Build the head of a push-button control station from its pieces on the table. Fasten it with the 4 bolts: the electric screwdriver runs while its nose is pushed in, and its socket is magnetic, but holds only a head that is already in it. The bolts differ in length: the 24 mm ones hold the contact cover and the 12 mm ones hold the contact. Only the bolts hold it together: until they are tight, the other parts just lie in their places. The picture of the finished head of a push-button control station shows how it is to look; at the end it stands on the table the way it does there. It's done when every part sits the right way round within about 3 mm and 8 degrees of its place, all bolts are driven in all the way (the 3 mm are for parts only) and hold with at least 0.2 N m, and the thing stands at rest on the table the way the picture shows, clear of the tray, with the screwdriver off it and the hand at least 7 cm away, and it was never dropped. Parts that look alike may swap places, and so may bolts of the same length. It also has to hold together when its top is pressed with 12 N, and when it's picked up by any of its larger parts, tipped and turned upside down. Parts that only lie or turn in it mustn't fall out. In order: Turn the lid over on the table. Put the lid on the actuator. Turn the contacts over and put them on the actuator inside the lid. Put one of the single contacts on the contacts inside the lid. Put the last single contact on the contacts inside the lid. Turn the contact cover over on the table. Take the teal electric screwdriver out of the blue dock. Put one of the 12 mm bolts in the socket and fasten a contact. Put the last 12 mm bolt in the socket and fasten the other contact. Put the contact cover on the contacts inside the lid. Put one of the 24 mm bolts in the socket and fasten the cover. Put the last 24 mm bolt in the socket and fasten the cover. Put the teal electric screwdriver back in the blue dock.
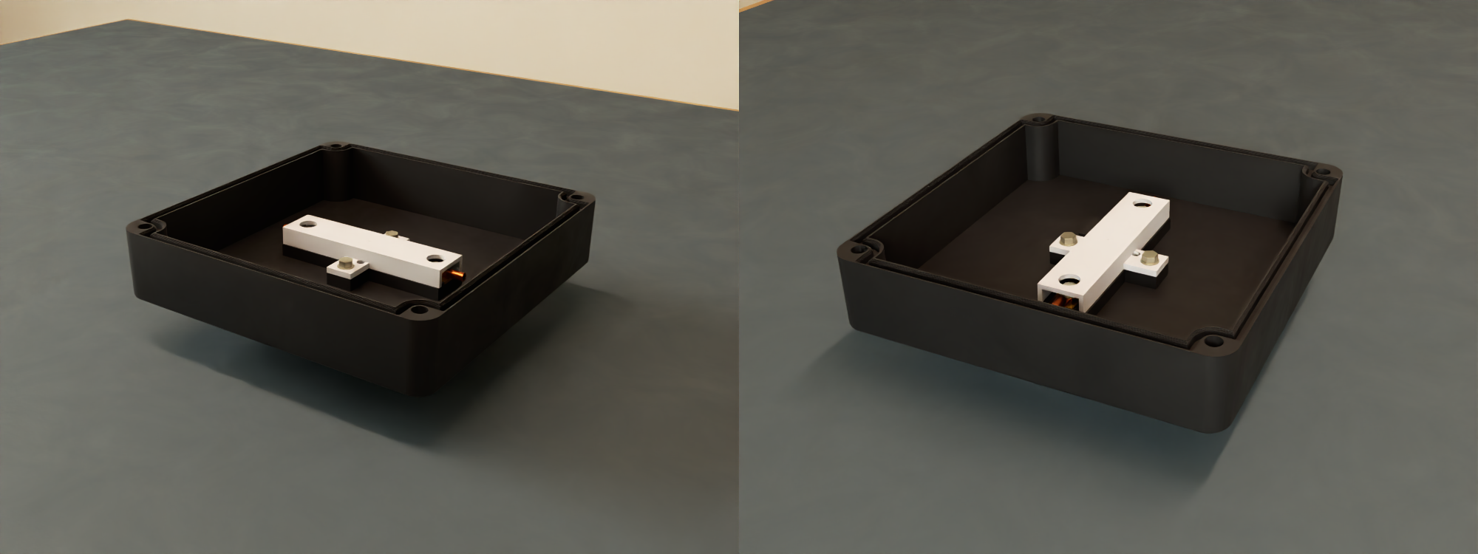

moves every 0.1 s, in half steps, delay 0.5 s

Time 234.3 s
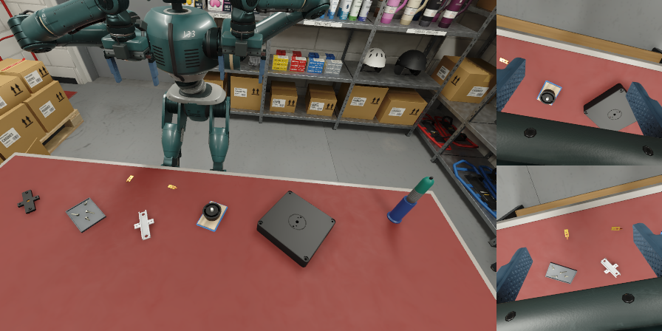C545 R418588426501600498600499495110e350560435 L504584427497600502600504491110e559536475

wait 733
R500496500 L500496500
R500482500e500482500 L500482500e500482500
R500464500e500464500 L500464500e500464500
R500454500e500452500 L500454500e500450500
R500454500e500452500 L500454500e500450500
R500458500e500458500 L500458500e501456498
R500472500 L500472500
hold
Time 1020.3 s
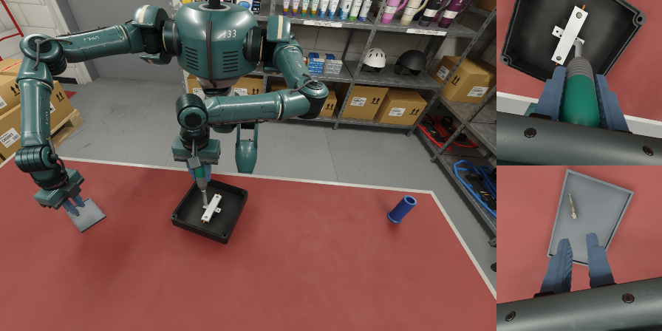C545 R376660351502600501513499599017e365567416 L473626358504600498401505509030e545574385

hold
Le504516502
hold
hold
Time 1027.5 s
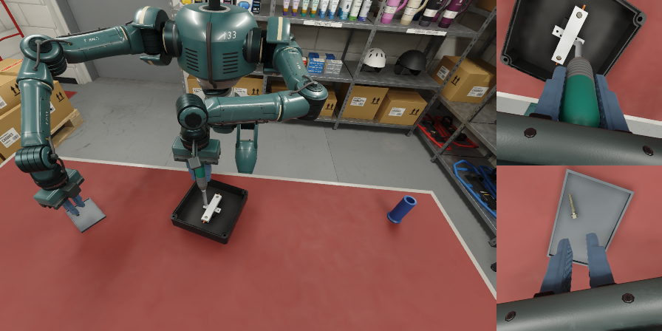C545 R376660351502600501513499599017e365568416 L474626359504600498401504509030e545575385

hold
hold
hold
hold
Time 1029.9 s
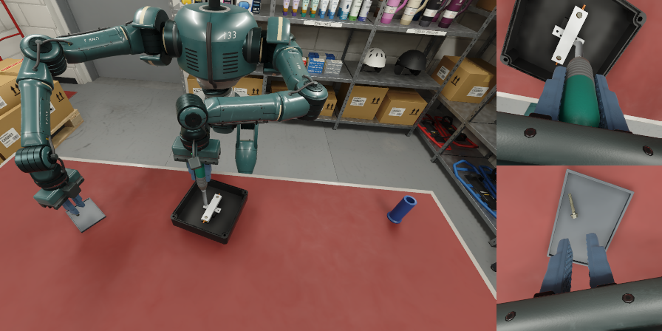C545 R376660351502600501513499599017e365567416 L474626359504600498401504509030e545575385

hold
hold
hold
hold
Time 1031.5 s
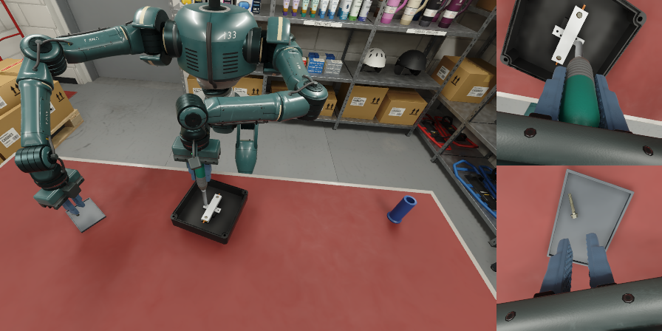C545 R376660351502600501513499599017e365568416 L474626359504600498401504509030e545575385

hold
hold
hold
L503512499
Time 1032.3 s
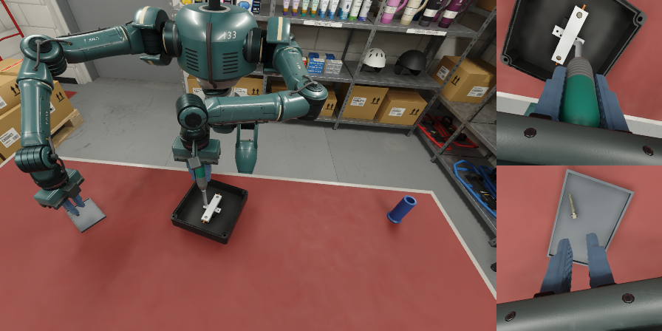C545 R376660351502600501513499599017e365567416 L474626359504600498401505509030e545575385

L503512499
hold
hold
hold
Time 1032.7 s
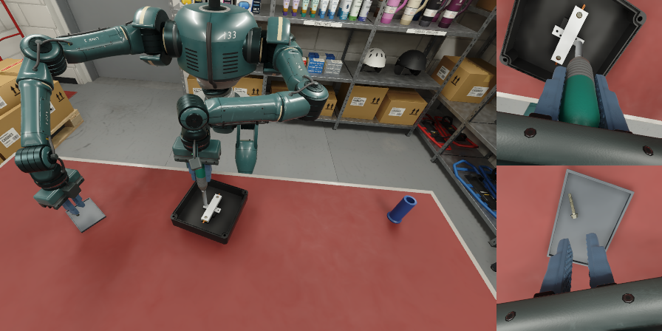C545 R376660351502600501513499599017e365567416 L474626359503600499400504509030e546575385

L501512498
hold
hold
L503512499
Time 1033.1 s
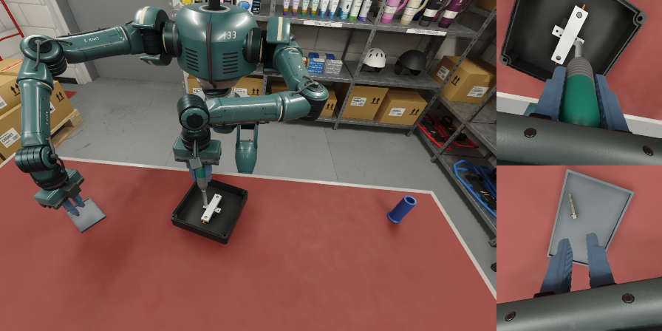C545 R376660351502600501513499599017e365568416 L474626359503600499400503509030e546576385

hold
L503512499
hold
L501512498
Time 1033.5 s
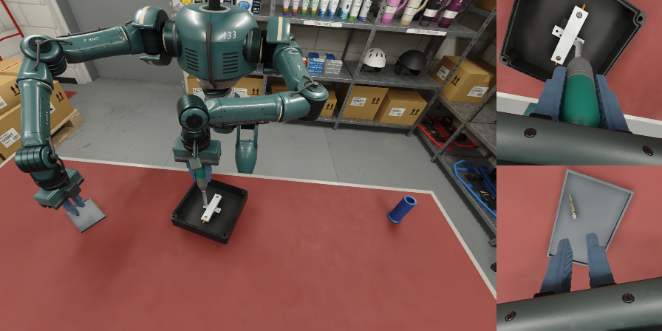C545 R376660351502600501513499599017e365567416 L474626359504600499400504509030e546576385

hold
L503512499
L503512499
hold
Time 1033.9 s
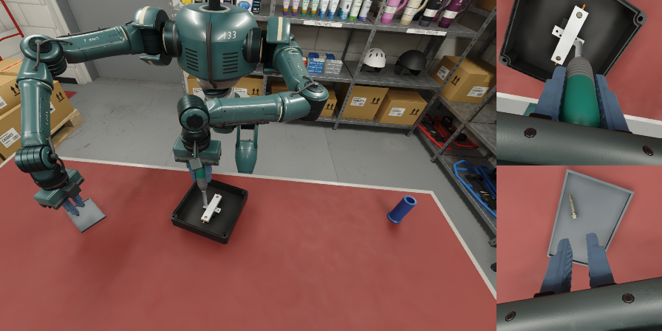C545 R376660351502600501513499599017e365567416 L474627359503600499400503509030e546576385

L501512498
hold
L503512499
L503512499
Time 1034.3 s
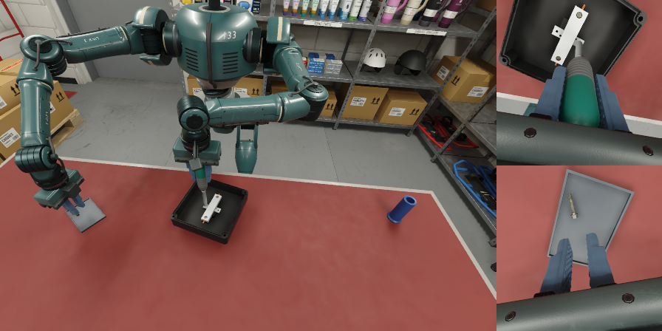C545 R376660351502600501513499599017e365567416 L474627359503600499400503509030e546576385

hold
hold
L501512498
hold
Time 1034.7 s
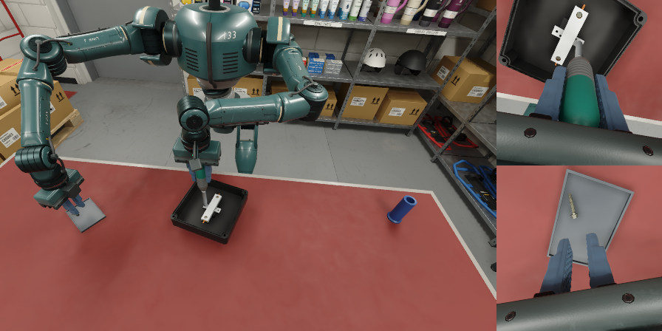C545 R376660351502600501513499599017e365568416 L474627359503600499400504509030e546576385

hold
L503512499
hold
hold
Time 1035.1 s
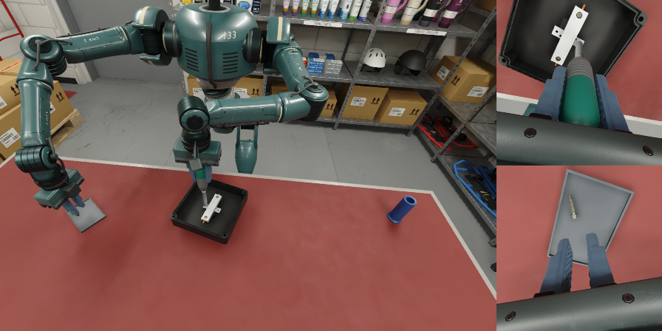C545 R376660351502600501513499599017e365568416 L474627359503600499400504509030e546576385

hold
hold
hold
hold
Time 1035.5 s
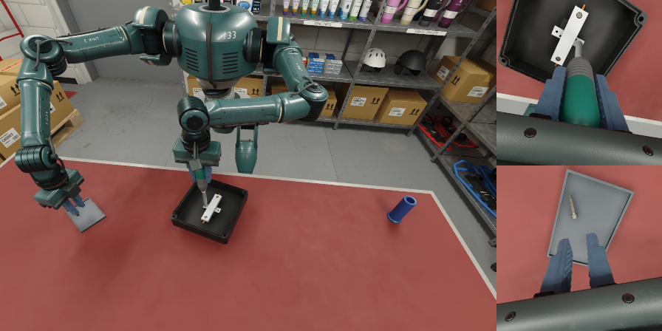C545 R376660351502600501513499599017e365567416 L474627359503600499400504509030e546576385

hold
hold
hold
hold
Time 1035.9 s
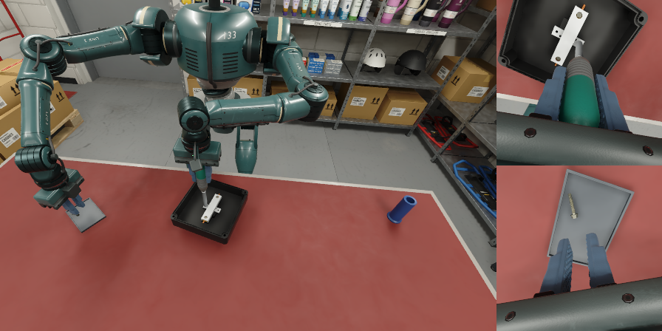C545 R376660351502600501513499599017e365568416 L474627359503600499400504509030e546576385

hold
hold
hold
hold
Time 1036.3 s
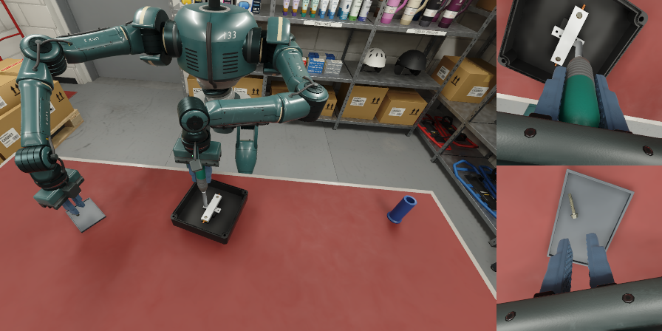C545 R376660351502600501513499599017e365567416 L474627359503600499400503509030e546576385

hold
hold
hold
hold
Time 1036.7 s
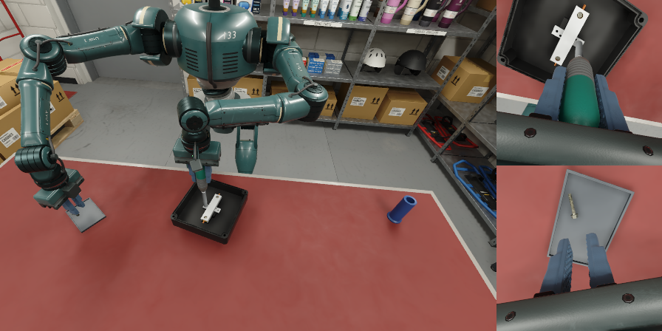C545 R376660351502600501513499599017e365567416 L474628359503600499400504508030e546576385

hold
hold
hold
hold
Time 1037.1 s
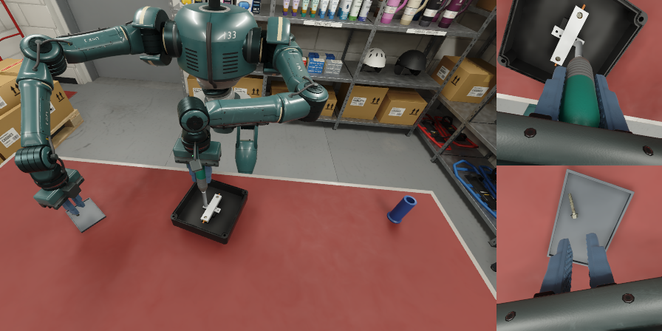C545 R376660351502600501513499599017e365567416 L474628359503600499400503509030e546576385

hold
hold
hold
hold
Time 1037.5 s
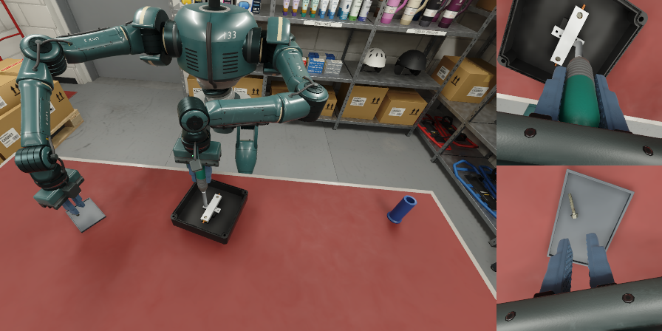C545 R376660351502600501513499599017e365567416 L474628359503600499400503509030e546576385

hold
hold
hold
hold
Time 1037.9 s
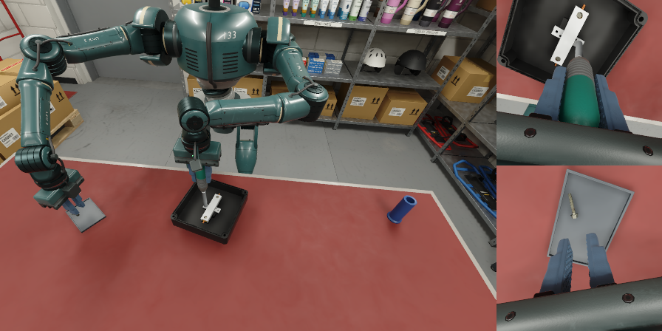C545 R376660351502600501513499599017e365568416 L474628359503600499400503509030e546576385

hold
hold
hold
hold
hold
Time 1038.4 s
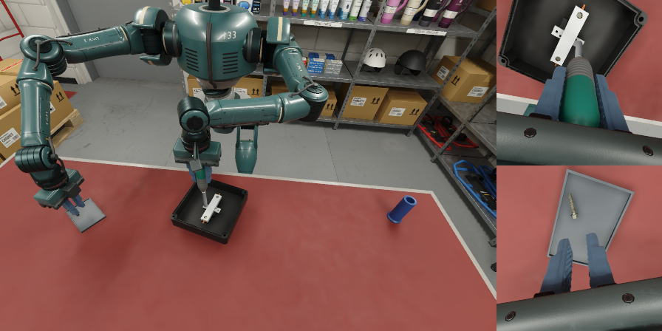C545 R376660351502600501513499599017e365568416 L474628359503600499400503509030e546576385

hold
hold
hold
hold
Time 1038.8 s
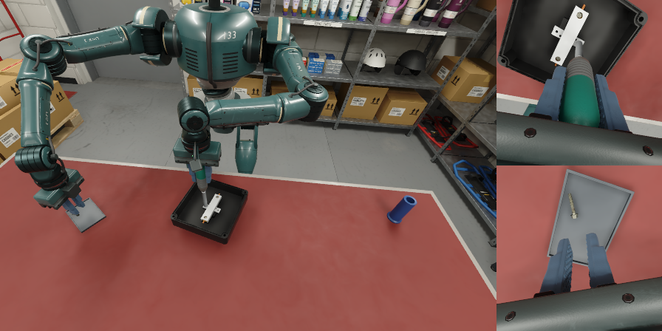C545 R376660351502600501513499599017e365568416 L474628359503600499400503509030e546576385

hold
hold
L503510499
L503512499
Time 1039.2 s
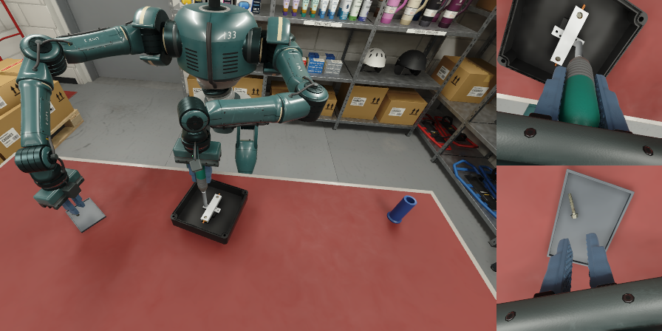C545 R376660351502600501513499599017e365568416 L474628359503600499400503509030e546576385

hold
hold
L503512499
hold
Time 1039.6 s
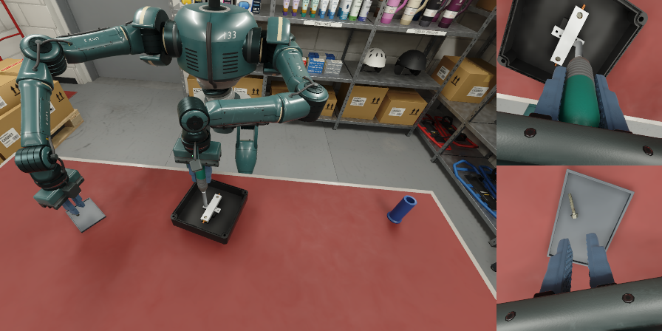C545 R376660351502600501513499599017e365567416 L474628359503600499400503509030e546576385

hold
hold
hold
hold
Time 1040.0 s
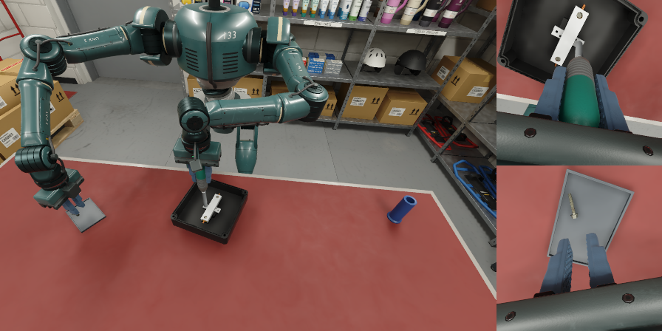C545 R376660351502600501513499599017e365567416 L474628359503600499400503509030e546576385

hold
hold
hold
hold
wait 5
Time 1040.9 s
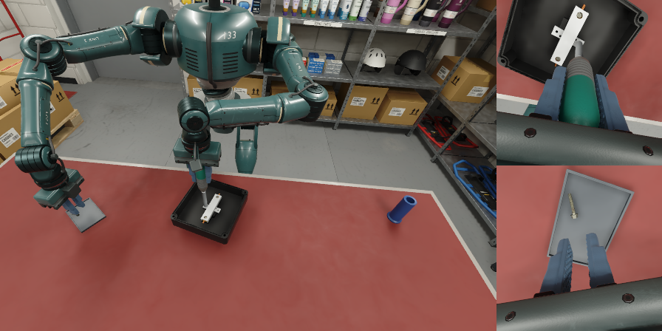C545 R376660351502600501513499599017e365568416 L474628359503600499400503509030e546576385

hold
hold
hold
hold
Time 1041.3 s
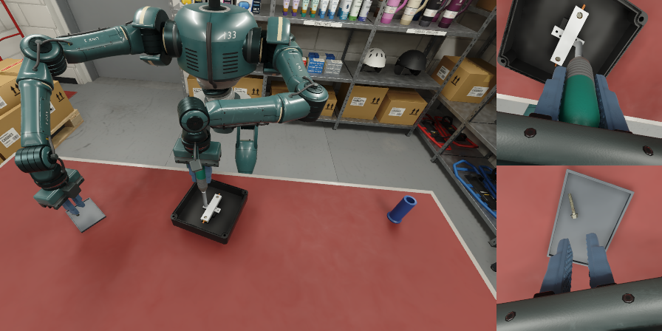C545 R376660351502600501513499599017e365568416 L474628359503600499400503509030e546576385

hold
hold
hold
hold
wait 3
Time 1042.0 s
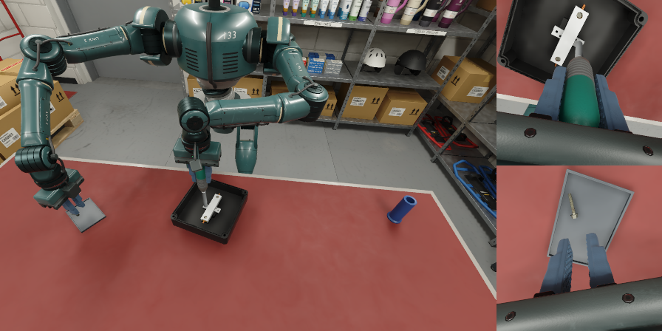C545 R376660351502600501513499599017e365568416 L474628359503600499400503509030e546576385

hold
hold
hold
hold
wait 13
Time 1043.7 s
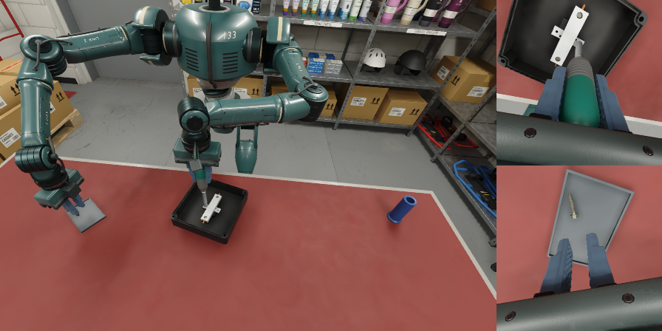C545 R376660351502600501513499599017e365568416 L474628359503600499400503509030e546576385

hold
hold
hold
hold
hold
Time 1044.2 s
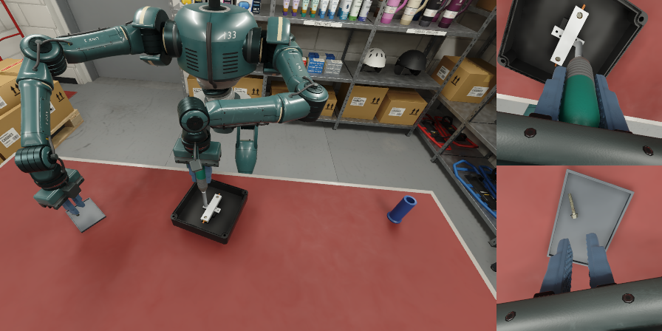C545 R376660351502600501513499599017e365567416 L474628359503600499400503509030e546576385

hold
L502508496
L502502496
L503496499
L503494499
L503492499
L503482499
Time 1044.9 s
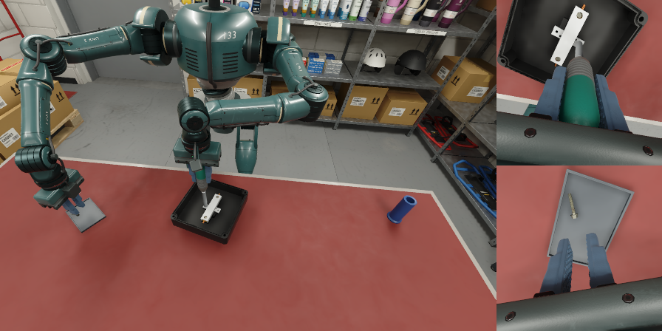C545 R376660351502600501513499599017e365568416 L474628359503600499400503509030e546576385

L503464499
L503450499
L500444500
L498442499
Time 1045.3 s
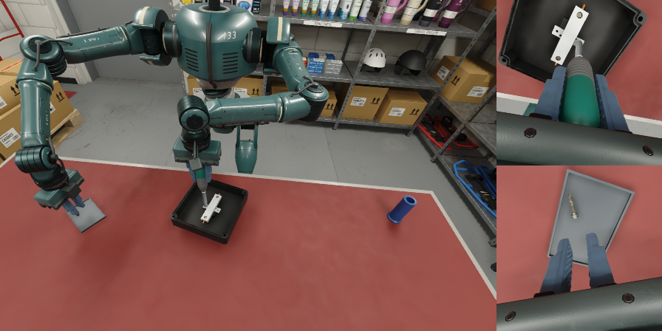C545 R376660351502600501513499599017e365568416 L474627359503600499400503509030e546576385

L499456502
L499472502
L500486500
L500494500
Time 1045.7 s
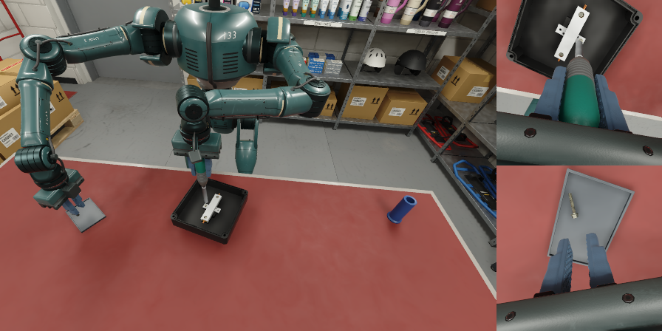C545 R376660351502600501513499599017e365567416 L474618358504600498400504509030e546571385

hold
hold
hold
hold
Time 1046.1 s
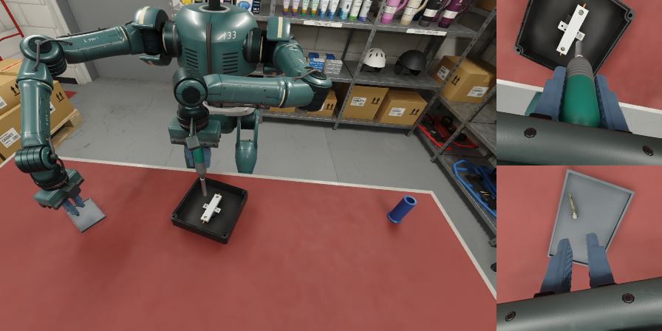C545 R376660351502600501513499599017e365567416 L474611358504600498400504509030e545568385

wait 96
R500500500500500500503
R493506501
R486514503500500500494
R477522503
R472528503
R480528502
R490524502
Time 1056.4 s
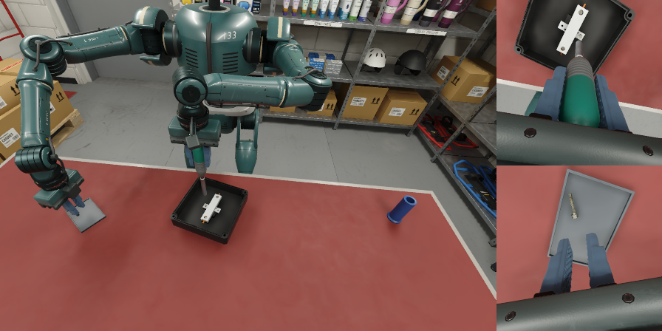C545 R376660351502600501513499599020e365568416 L474611358504600498400504509030e545568385

R498518499
R500514500
R500508500
hold
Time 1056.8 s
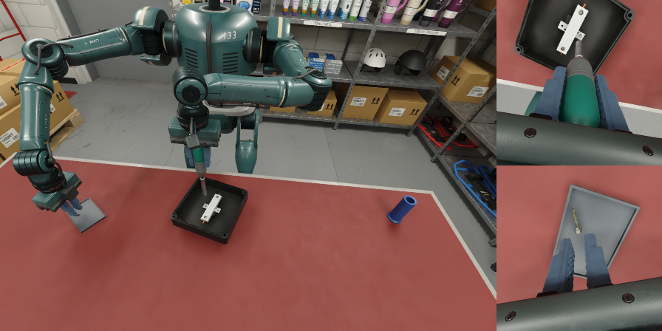C545 R371665352502600501513499599013e365571417 L474611358504600498400504509030e545568385

hold
R500500500500502500487
hold
hold
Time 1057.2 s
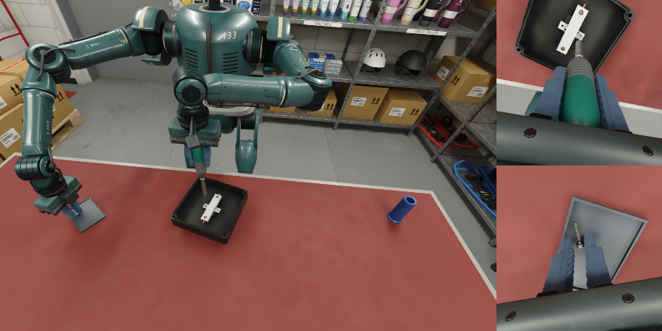C545 R371669352502600501513499599013e365573416 L474611358504600498400504509030e545568385

hold
hold
hold
hold
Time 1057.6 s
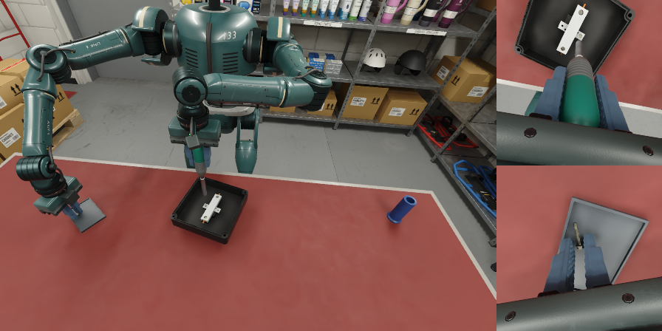C545 R371669352502600501514499599009e365573416 L474611358504600498400504509030e545568385

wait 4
R500494500
R502488501
R506484507500498500500e488496512
R511488516
R511498516501500498500
R507508509e494508508
R503514503
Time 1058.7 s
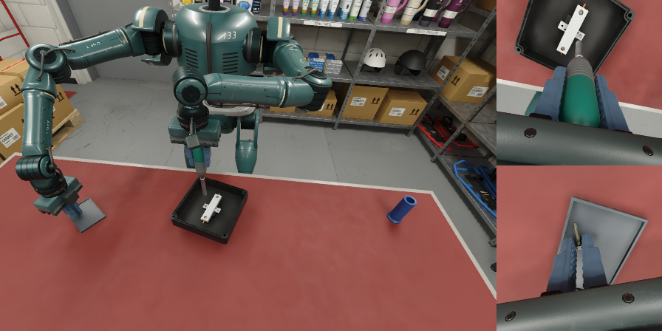C545 R371668352502600501514499599008e365573416 L474611358504600498400504509030e545568385

R499516502
R500510500
R500504500499500502515
R500502500500500500506
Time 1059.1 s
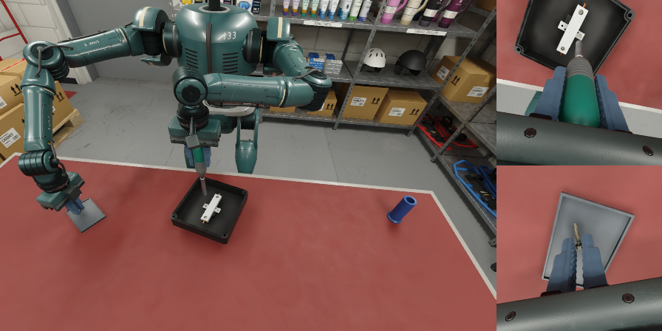C545 R373667354503600501514499599008e363573419 L474611358504600498400504509030e545568385

hold
hold
hold
hold
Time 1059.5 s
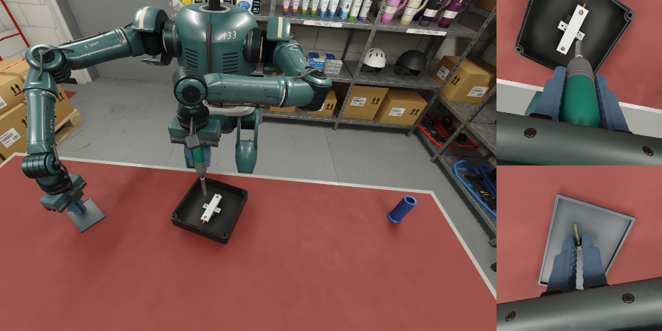C545 R373669355503600501514499599014e363574419 L474611358504600498400504509030e545568385

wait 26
R500492500
R500482500
R503468499
R508458497
R512458498499500502500
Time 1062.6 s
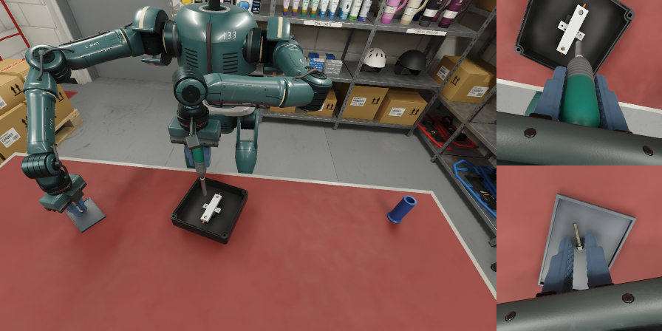C545 R373669354503600501514498599014e363574419 L474611358504600498400504509030e545568385

R511468500
R506490501
R502508501
R502512501
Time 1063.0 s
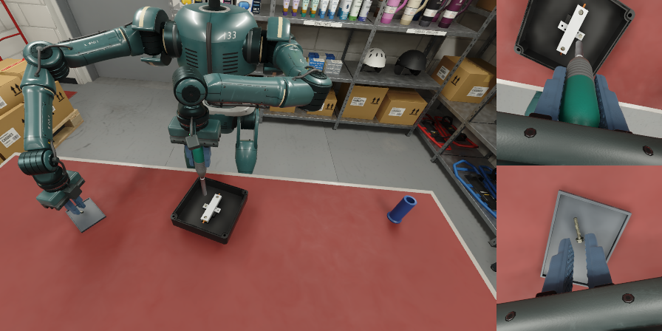C545 R374663354503600501514499599014e362571420 L474611358504600498400504509030e545568385

hold
hold
hold
hold
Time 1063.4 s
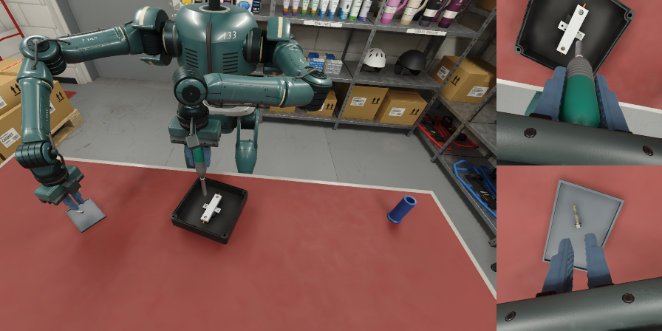C545 R375660354502600501514499599014e361569420 L474611358504600498400504509030e545568385

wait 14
R498502499
R493508501
R486514503500502500497
R478522506500502500507
R473528506498502499500
R481528505
R491522500500502500500
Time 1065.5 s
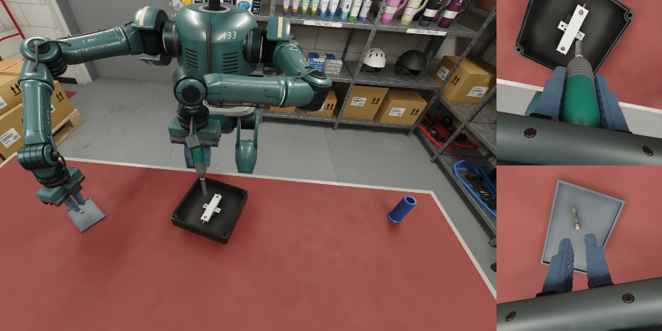C545 R375661354502600501514499599014e362570420 L474611358504600498400504509030e545568385

R498518499
R501516498
R500510500
hold
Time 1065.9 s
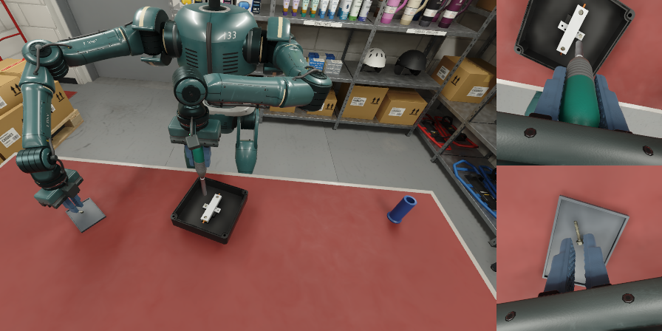C545 R370666355503600500515499599011e361573421 L474611358504600498400504509030e545568385

hold
R500500500500500500489
hold
hold
